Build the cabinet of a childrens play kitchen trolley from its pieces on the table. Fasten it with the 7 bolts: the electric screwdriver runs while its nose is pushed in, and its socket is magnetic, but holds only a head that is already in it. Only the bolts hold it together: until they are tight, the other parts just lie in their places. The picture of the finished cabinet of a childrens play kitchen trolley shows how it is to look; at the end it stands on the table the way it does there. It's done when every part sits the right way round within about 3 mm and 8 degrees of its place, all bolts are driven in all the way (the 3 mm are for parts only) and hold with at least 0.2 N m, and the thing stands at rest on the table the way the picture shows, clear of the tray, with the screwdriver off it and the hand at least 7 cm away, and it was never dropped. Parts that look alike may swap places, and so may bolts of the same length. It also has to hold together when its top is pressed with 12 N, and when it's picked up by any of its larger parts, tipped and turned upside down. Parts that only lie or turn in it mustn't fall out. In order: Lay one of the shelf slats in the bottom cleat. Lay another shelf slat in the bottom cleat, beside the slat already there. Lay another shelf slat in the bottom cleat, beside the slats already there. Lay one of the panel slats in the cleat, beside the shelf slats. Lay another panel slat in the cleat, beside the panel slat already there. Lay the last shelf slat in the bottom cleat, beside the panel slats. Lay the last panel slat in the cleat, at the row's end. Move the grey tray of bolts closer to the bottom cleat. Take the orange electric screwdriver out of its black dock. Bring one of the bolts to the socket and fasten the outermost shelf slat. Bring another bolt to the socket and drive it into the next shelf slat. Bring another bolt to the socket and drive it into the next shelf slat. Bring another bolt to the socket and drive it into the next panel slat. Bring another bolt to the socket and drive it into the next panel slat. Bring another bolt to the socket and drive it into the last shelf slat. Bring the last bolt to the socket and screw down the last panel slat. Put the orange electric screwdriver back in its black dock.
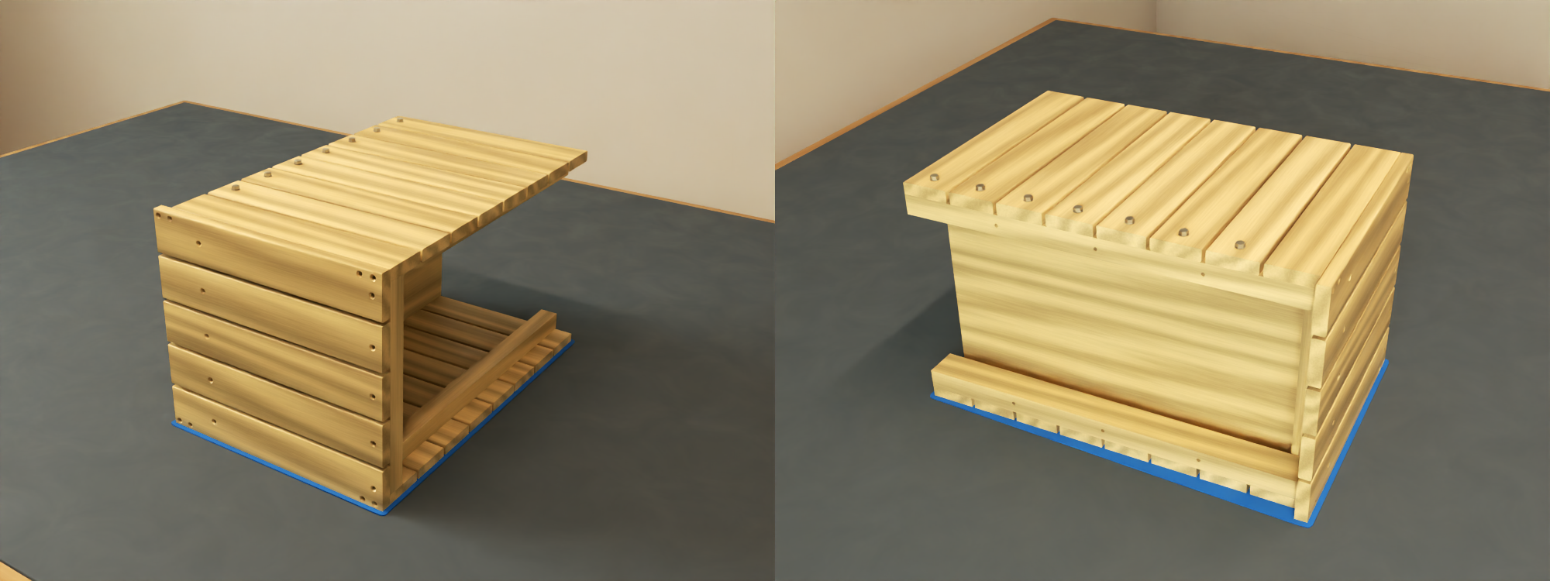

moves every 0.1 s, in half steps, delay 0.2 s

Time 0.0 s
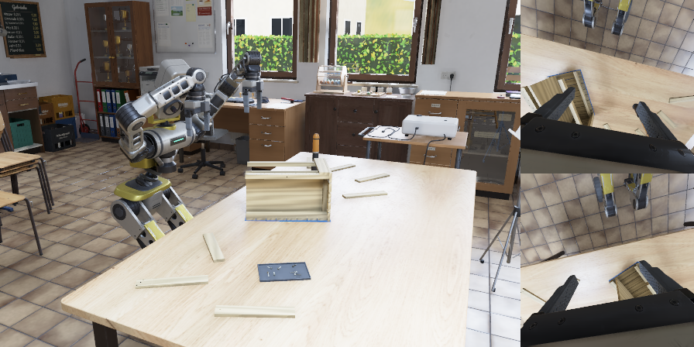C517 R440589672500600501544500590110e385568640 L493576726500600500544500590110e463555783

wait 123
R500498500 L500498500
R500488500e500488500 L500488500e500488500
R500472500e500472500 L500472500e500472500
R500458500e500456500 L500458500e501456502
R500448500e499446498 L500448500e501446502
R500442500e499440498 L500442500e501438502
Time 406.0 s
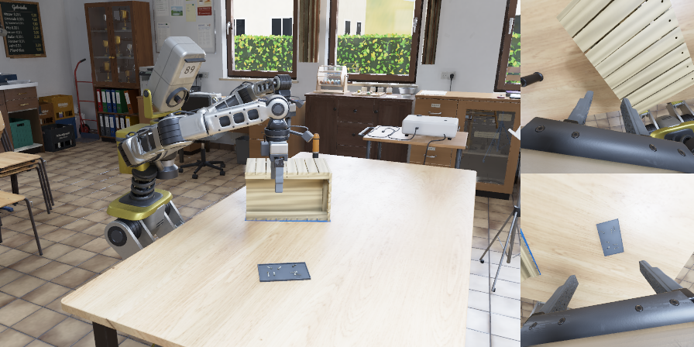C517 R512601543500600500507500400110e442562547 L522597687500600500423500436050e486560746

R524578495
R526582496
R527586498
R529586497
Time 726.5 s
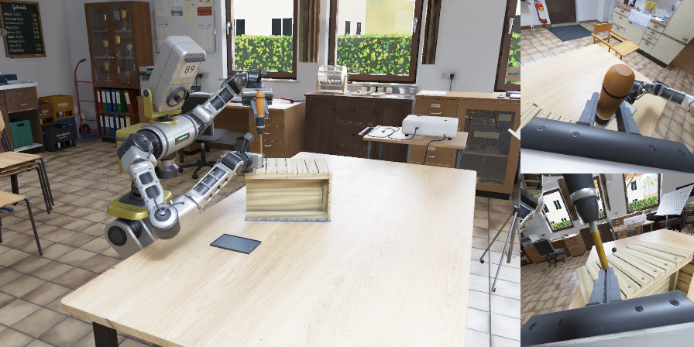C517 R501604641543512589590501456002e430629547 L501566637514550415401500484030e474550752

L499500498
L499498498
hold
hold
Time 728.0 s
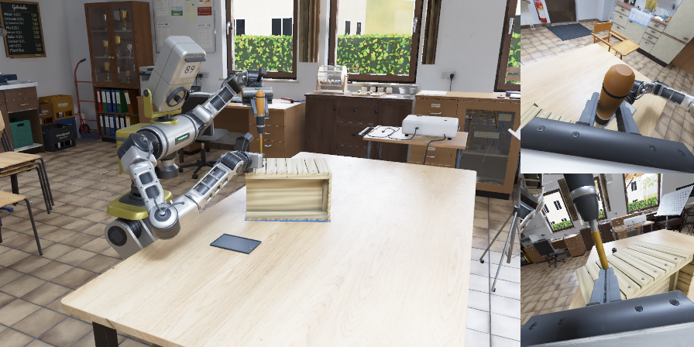C517 R501604641543511589590501456001e430629547 L501566636514551415401500484030e474549752

R500498500502500499506 L500500500
R498498501500500500508
R498502496 L500494500
R497502493500500500531
R493502483 L498494501
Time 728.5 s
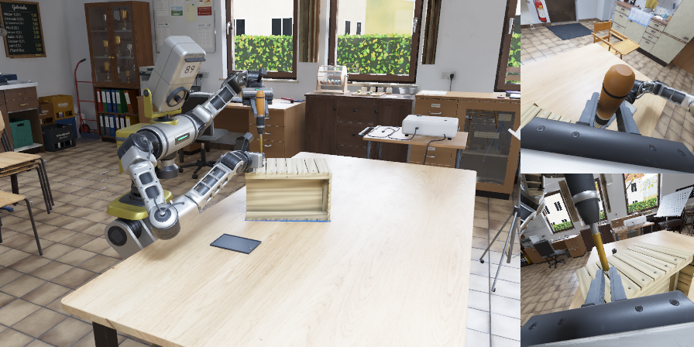C517 R501604641544511589590501456011e430629547 L501566636514551415401500484030e474549752

R487502475500500500521 L498496501
R482502466 L500502500
R480500461500500500507 L502512499
R484500467 L503526501
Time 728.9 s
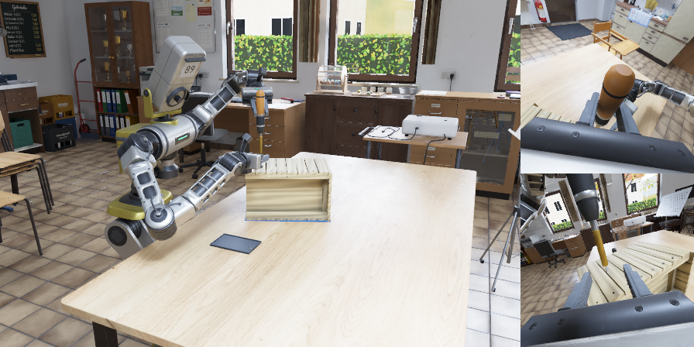C517 R499604638544511589590501456063e427629545 L501565636514551415401500484030e474549752

R491500478 L501534502e500506504
R495500489 L501538502
L497534499
L497526499
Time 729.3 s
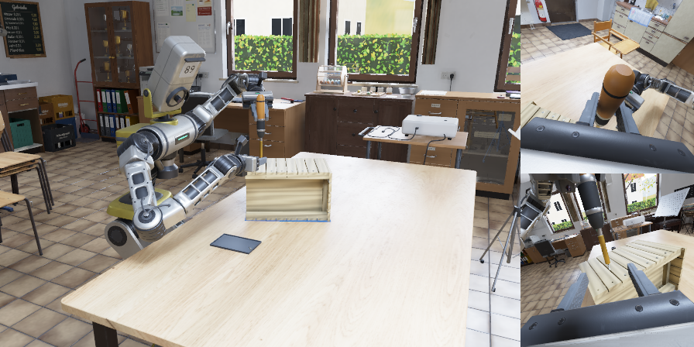C517 R496604631544511589590501456070e420628542 L502571636514551415401500484030e475550752

L500514500
hold
hold
hold
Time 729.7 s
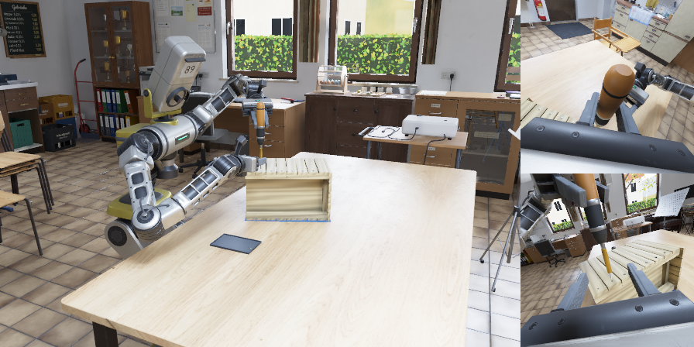C517 R496604631544511589590501456070e420628542 L501576636514551415401500484030e475551753

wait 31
L500500500
L500502500
L500506500
L498506501
L498508501
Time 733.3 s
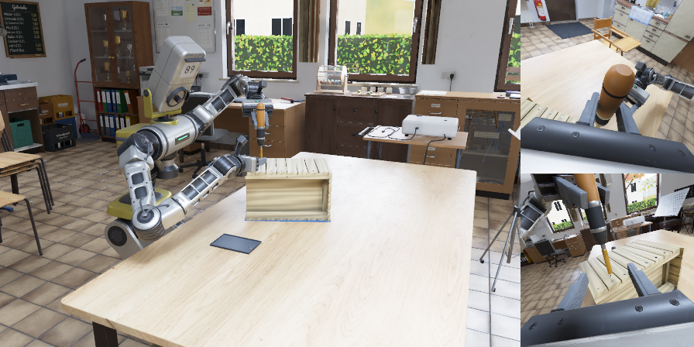C517 R496604631544511589590501456070e420628542 L502577636514551415401500484030e475552753

L498508501
L500508500
L500504500
L500502500
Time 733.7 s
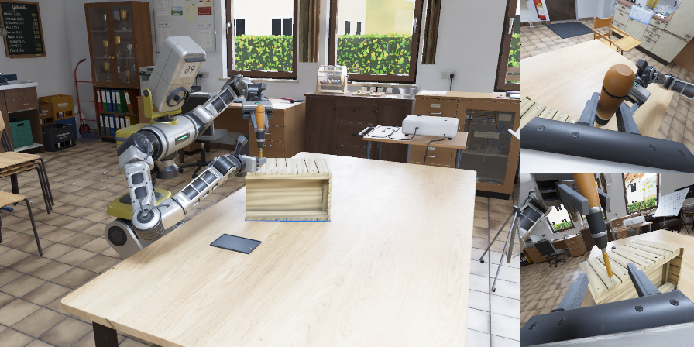C517 R496604631544511589590501456070e420628542 L501579636514551415401500484030e475552753

hold
hold
hold
hold
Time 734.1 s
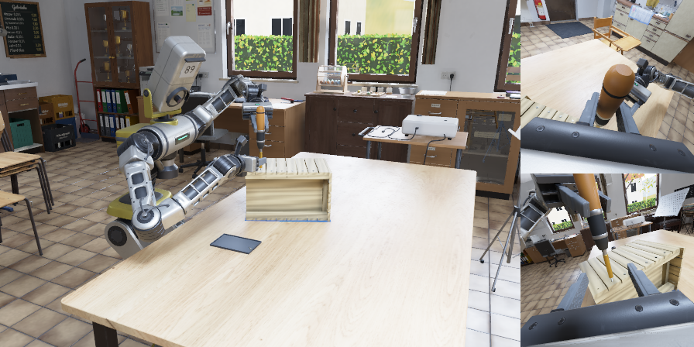C517 R496604631544511589590501456070e420628542 L501580636514551415401500484030e476552753

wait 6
L500500500
L498504501
L498506501
L499508503
L498508501
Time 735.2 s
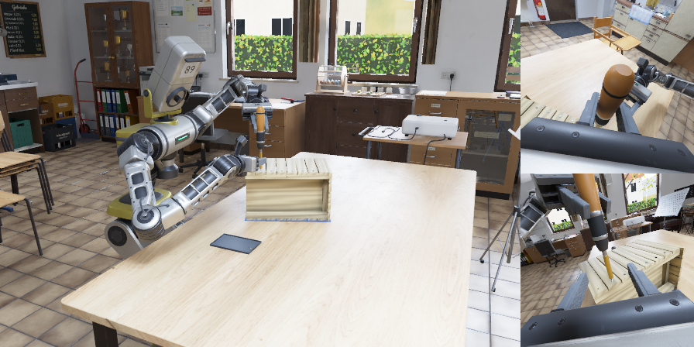C517 R496604631544511589590501456070e420628542 L501580636514551415401500484030e476552753

L500508500
L500510500503502501500
L500514500
R500500500 L501514502503500501500
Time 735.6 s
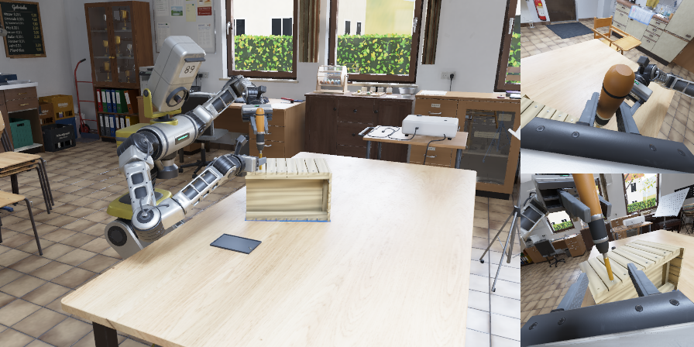C517 R496604631544511589590501456070e420628542 L501581636514550415401500484030e476552753

L501514502
L500514500
hold
hold
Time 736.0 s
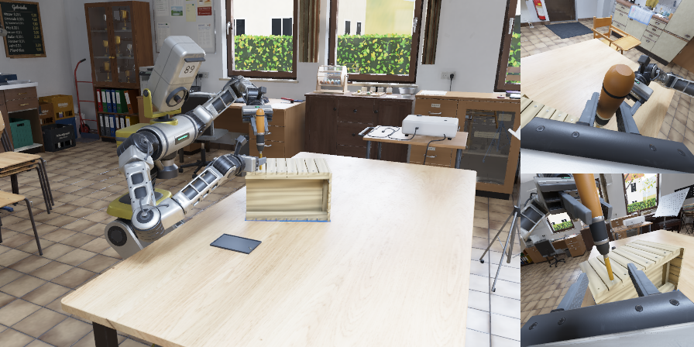C517 R496604631544511589590501456070e420628542 L501582636514550415401500484030e476553753

L500514500
hold
hold
L500514500
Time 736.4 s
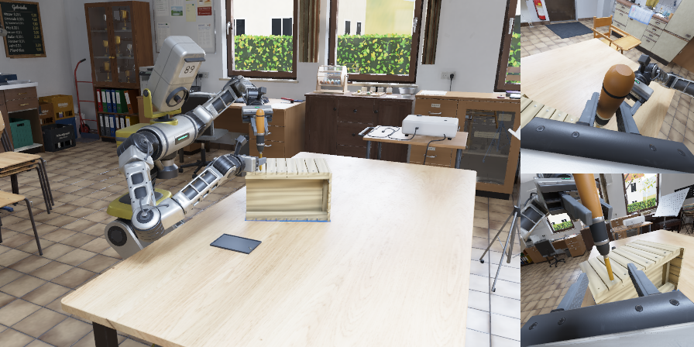C517 R496604631544511589590501456070e420628542 L501582636514550415401500484030e476553753

hold
L500514500
hold
L500514500
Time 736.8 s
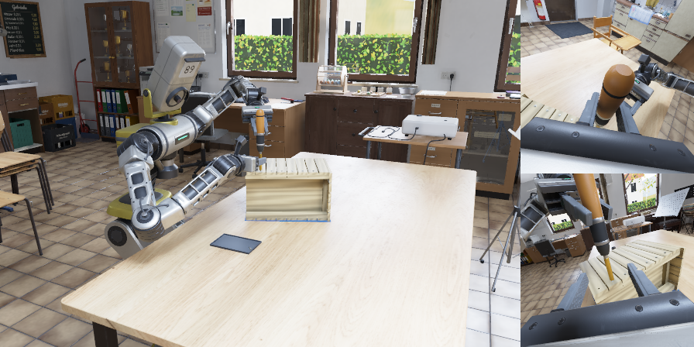C517 R496604631544511589590501456070e420628542 L501583636514550415401500484030e476553753

hold
hold
hold
hold
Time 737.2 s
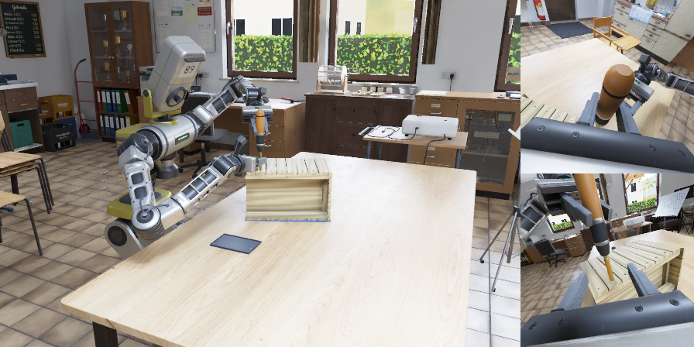C517 R496604631544511589590501456070e420628542 L501583636514550415401500484030e476553753

hold
hold
hold
L500514500
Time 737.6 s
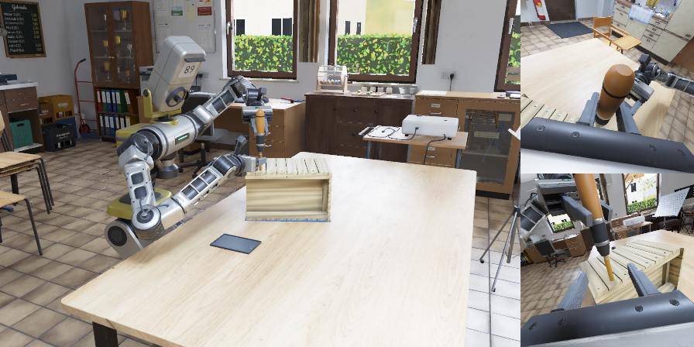C517 R496604631544511589590501456070e420628542 L501583636514550415401500484030e476553753

L500516500
hold
L500516500503500503500
hold
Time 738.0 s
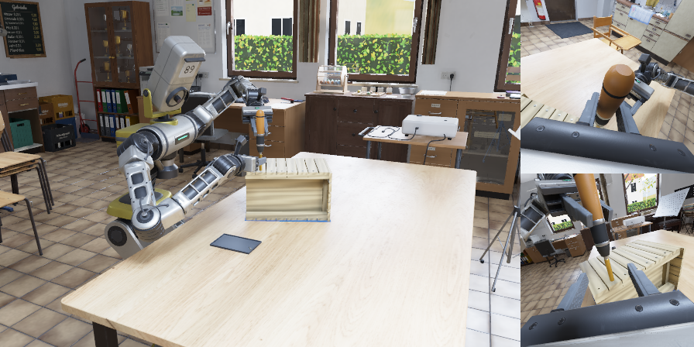C517 R496604631544511589590501456070e420628542 L501583636514550415401500484030e476553753

L498516501
hold
hold
hold
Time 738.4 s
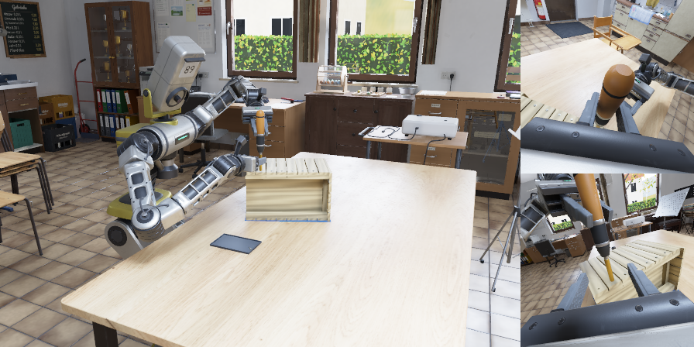C517 R496604631544511589590501456070e420628542 L501583636514550415401500484030e476553753

hold
L500516500
hold
hold
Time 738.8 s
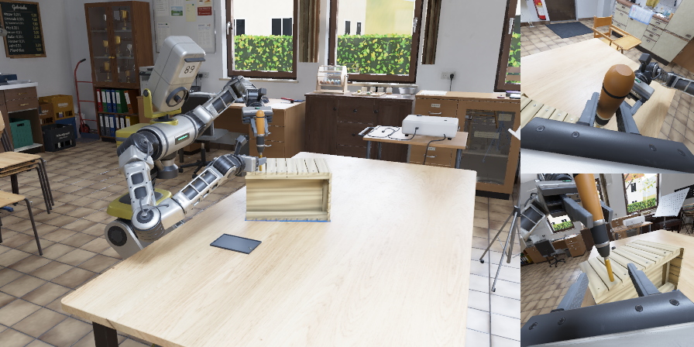C517 R496604631544511589590501456070e420628542 L501583636514550415401500484030e476553753

hold
L498516501
hold
hold
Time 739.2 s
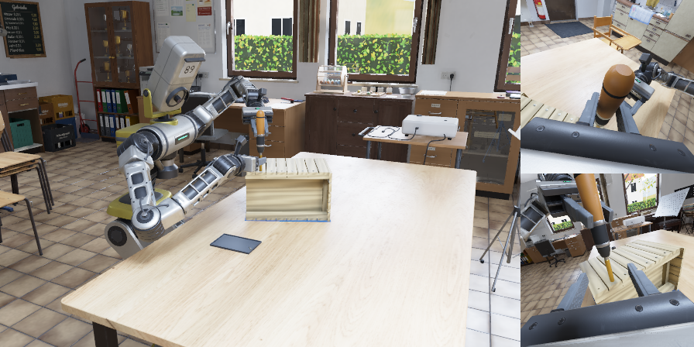C517 R496604631544511589590501456070e420628542 L501584636514550415401500484030e476553753

hold
hold
hold
hold
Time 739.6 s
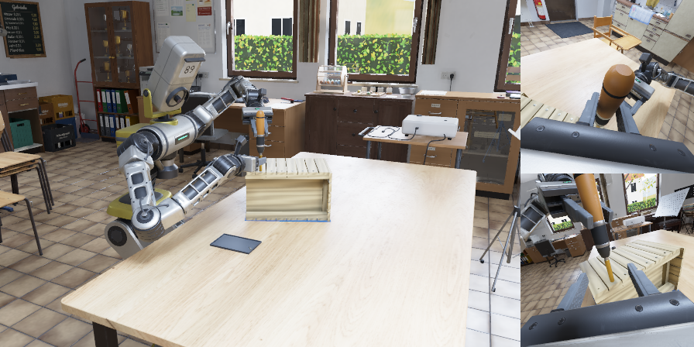C517 R496604631544511589590501456070e420628542 L501584636514550415401500484030e476553753

hold
L498514501
hold
hold
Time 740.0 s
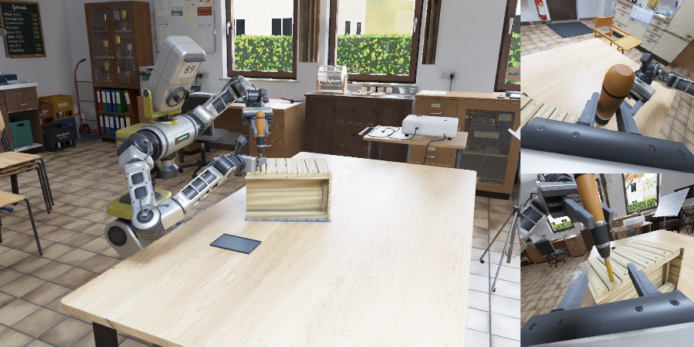C517 R496604631544511589590501456070e420628542 L501584636514550415401500484030e476553753

hold
hold
hold
hold
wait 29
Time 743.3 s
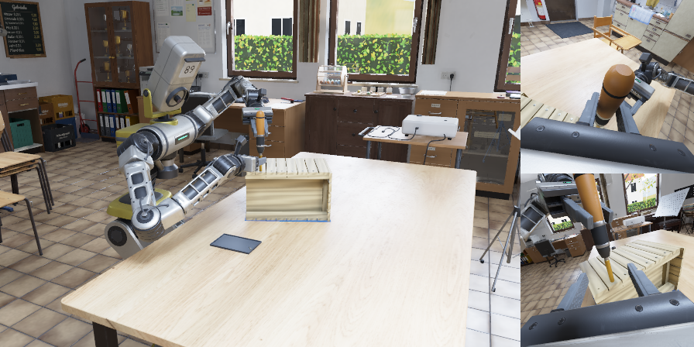C517 R496604631544511589590501456070e420628542 L501584636514550415401500484030e476553753

hold
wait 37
R499500498
R499496492499500503500 L498512501
R497496486498500505500 L498508501
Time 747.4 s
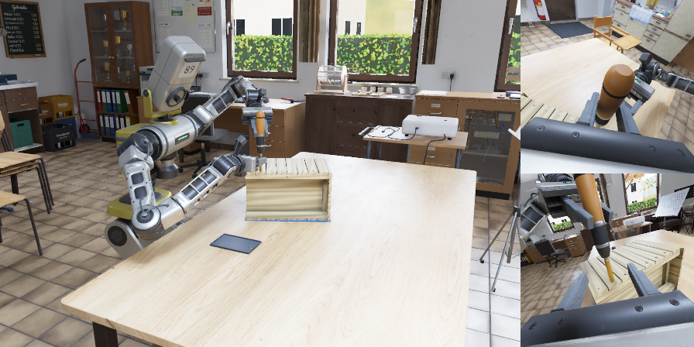C517 R496604631544511589590501456070e420628542 L501584636514550415401500484030e476553753

R495500476499504518500 L498500501503502501500
R493512468497508536500 L497492499
R493530462494512554500 L496480500503502501500
R494548459492518570500 L492466501500504500500
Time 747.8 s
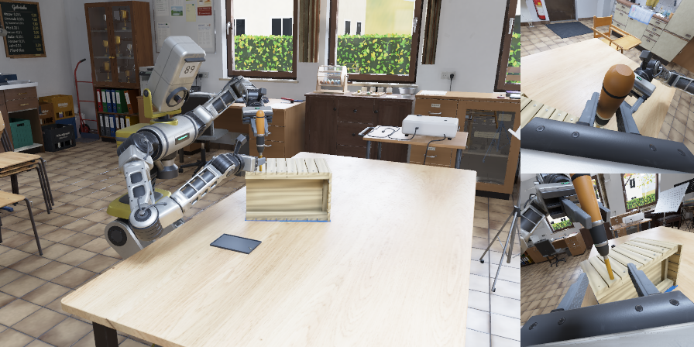C517 R495604628544514589589506455070e418626540 L501583636513550415401500485030e476553753

R493558457491524577500 L488452503500506500500e496494500
R497564456490530580483 L487450501500510500500
R500566452489538578500 L481440497500514500500
R497564451486542577464 L476436499500516500500
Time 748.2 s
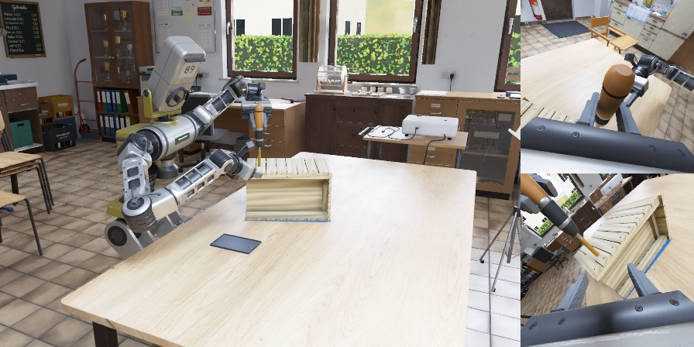C517 R493613619542540582570543443070e416616534 L500577636511551415401500487030e476553753

R495562450485548573500 L474436500498518501500
R494562453482552568485 L475440502498518501500
R494562453480558562500 L477448503500516500500e500490489
R494560455479562559500 L481454501499514498500
